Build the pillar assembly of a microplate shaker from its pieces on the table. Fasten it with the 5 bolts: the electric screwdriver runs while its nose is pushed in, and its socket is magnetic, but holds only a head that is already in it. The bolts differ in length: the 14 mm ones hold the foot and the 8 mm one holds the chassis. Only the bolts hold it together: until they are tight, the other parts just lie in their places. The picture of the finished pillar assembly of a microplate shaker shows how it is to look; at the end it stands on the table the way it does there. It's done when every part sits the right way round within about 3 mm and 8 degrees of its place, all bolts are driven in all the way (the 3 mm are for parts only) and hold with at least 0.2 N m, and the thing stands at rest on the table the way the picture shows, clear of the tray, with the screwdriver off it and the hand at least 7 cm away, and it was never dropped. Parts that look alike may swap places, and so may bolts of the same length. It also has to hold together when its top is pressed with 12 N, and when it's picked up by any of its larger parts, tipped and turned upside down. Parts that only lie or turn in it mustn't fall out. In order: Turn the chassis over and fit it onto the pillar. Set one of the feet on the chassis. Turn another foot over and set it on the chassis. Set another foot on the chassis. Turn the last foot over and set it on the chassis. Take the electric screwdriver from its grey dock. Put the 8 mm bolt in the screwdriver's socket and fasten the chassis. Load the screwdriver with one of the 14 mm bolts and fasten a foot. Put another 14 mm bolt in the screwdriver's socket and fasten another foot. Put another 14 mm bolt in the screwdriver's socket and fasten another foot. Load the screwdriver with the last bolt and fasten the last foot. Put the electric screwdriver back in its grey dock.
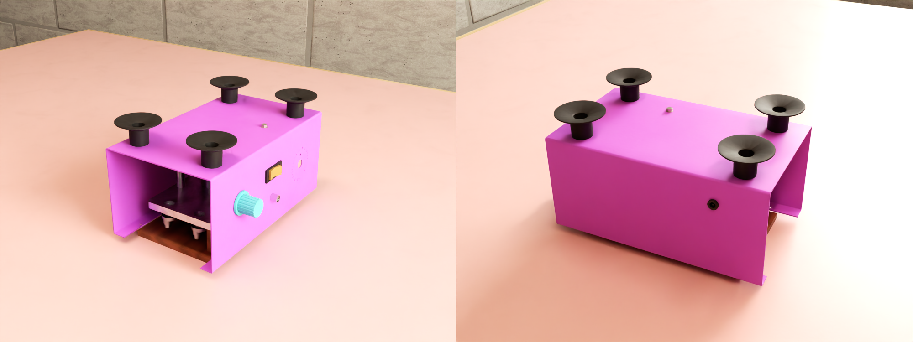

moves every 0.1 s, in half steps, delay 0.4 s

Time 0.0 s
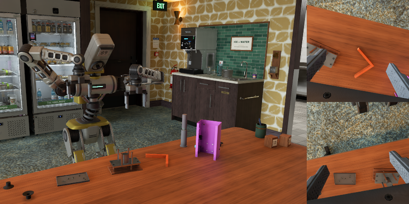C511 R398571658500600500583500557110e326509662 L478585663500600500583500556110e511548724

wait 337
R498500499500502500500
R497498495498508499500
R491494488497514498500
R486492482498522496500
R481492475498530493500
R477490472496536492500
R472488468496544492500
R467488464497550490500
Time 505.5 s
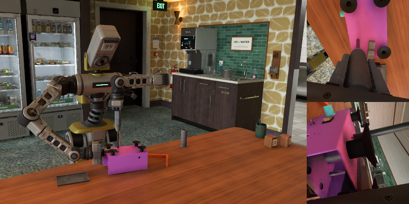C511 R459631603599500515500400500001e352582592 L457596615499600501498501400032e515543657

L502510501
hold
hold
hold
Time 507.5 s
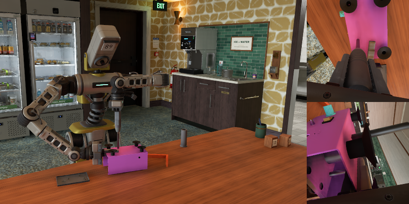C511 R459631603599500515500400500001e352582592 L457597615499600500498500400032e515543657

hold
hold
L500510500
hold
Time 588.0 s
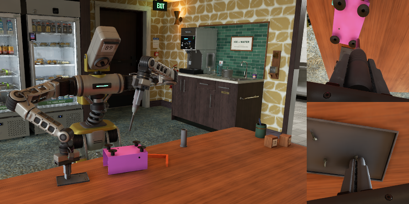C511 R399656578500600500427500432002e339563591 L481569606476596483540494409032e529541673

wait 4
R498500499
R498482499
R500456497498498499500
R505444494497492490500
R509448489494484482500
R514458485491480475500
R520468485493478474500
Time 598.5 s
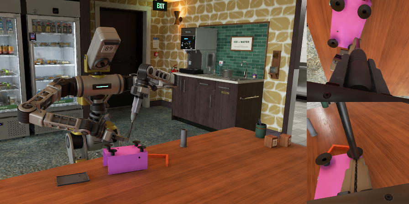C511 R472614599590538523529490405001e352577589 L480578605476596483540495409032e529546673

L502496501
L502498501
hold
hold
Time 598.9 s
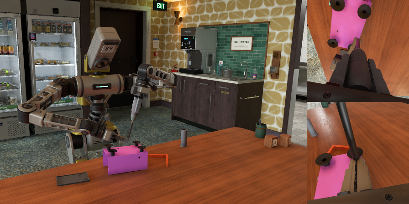C511 R472614599590538523529490405002e352577589 L480578605476596483541494409032e529546673

hold
hold
hold
hold
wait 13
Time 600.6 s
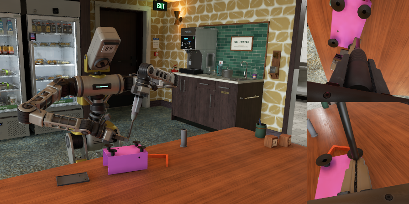C511 R472614599590538523529490405002e352577589 L480578605475595483540495409032e529546673

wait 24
R500500500500500500514
R500500500500500500512
L500496500
L505478504501500498500
L514460508502498497500
R499500502 L522474507507498488500
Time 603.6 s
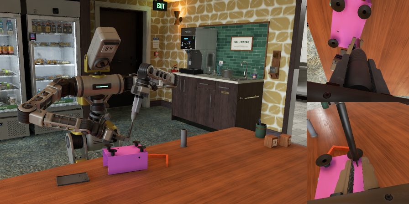C511 R472614599590538523529490405016e352577589 L480578605475596484540495409032e529546673

L530508503514496478500
L528528499518494476500
L524530498517494478500
L518522499512496481500
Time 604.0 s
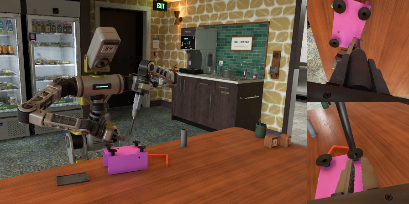C511 R472614599590538523529490405014e352577589 L481574606477596485541495409032e529544673

L513514500507498488500
L506506499505500494500
hold
L500498500500500500500
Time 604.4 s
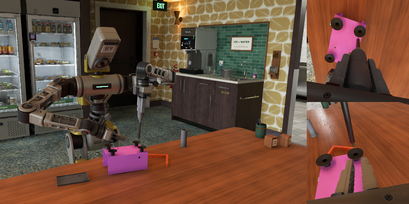C511 R472614599590538523529490405014e352577589 L487578606493600496543499410032e525541669

hold
hold
hold
hold
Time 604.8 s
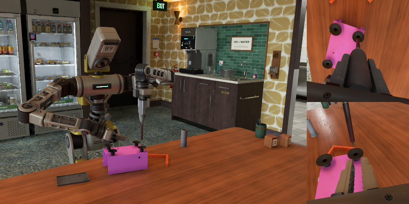C511 R472614599590538523529490405014e352577589 L489580606499600500544501410032e524541667

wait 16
L500506500
L501518498
L501526498
L500528500
L500526500
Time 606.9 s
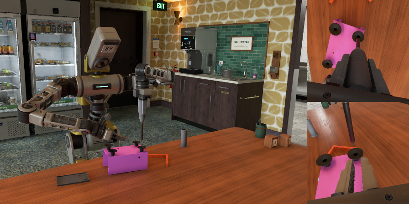C511 R472614599590538523529490405014e352577589 L489580606499600500544500410032e524541667

L500522500
L499518502
L499514502
L500508500
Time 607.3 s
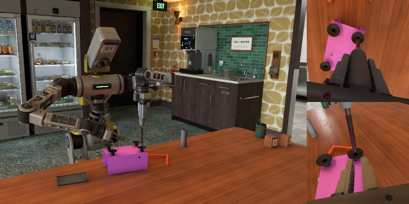C511 R472614599590538523529490405014e352577589 L489586606499600500544500410032e525543667

hold
hold
hold
hold
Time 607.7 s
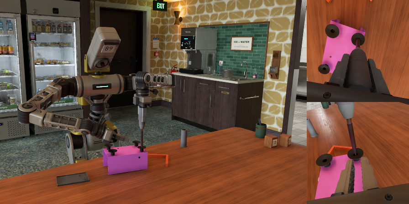C511 R472614599590538523529490405014e352577589 L489590606499600500544500410032e525546668

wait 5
L499502502
L499510502
L499512502
hold
hold
hold
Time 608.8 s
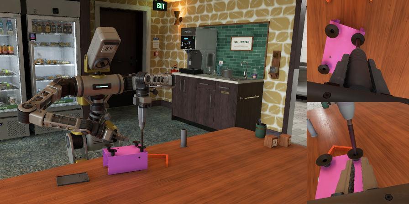C511 R472614599590538523529490405014e352577589 L489590606499600500544500410032e525546668

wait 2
L501500498
L501502496
L499504494
hold
L502502501
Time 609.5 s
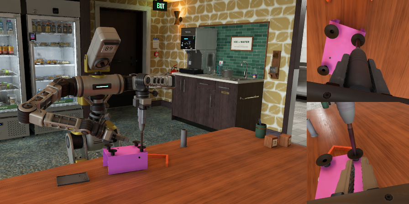C511 R472614599590538523529490405014e352577589 L489592606499600500544500410032e525547668

L505502504
L503502502
L496500499
L496500499
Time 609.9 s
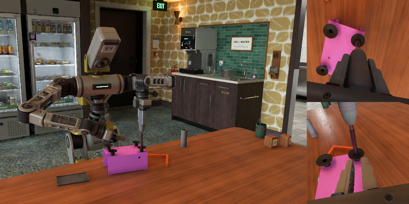C511 R472614599590538523529490405014e352577589 L489593605499600500544501410032e525547667

L502500504
L502500504
L496502499
L494502498
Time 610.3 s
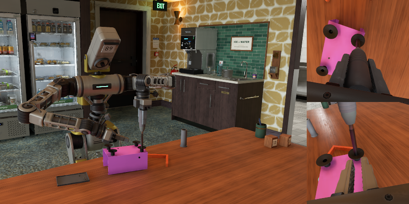C511 R472614599590538523529490405014e352577589 L489593605499600500544500410032e525547667

L502502501
L503502502
L497502500
hold
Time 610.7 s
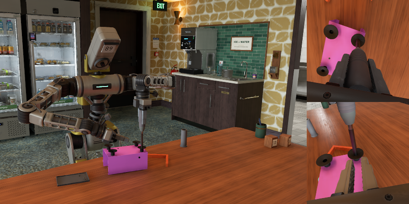C511 R472614599590538523529490405014e352577589 L489593606499600500544500410032e525547668

L500500497
L503504500
L503506500
L500506500
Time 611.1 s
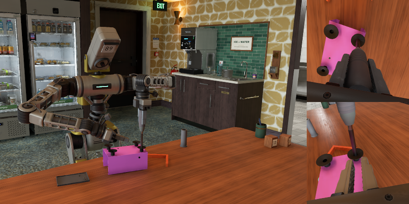C511 R472614599590538523529490405014e352577589 L489593606499600500544500410032e525547668

hold
hold
hold
hold
